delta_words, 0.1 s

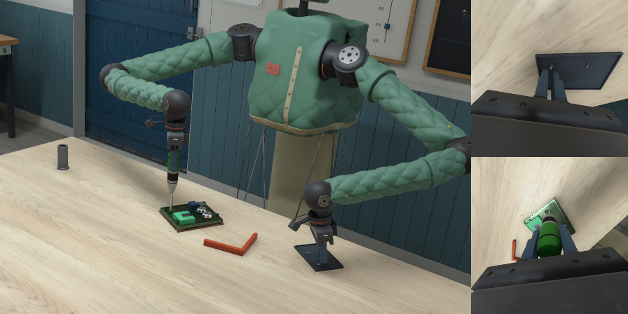R -138 710 1780, 0 100 0, -13 0 99, 36. L 345 869 1532, 21 98 2, -9 0 100, 8. Base. Camera 898, 3 35 94, 100 -9 0

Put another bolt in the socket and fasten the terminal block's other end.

R down 5 tipaway 0 close 10 L right 0 open 1 B500500500
